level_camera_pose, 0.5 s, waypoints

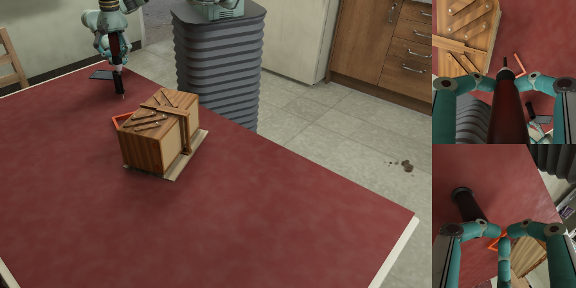R -442 706 1512, 50 80 -33, 67 -60 -44, 11, tips 0 -14 133, 11 7 133, -12 7 133. L -330 478 1101, -1 100 -4, -91 -3 -42, 26, tips 0 23 132, 18 -9 132, -17 -8 132. Base. Camera 835, 0 61 79, 100 1 0
R390677628550580467567440456011t500500500i500500500m500500500 L418619525499600496409497458026t500500500i500500500m500500500 B500500500

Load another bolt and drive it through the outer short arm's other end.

R377685654519598489583479448011 L431616495500600498413499450011t500484489i483511486m517511487
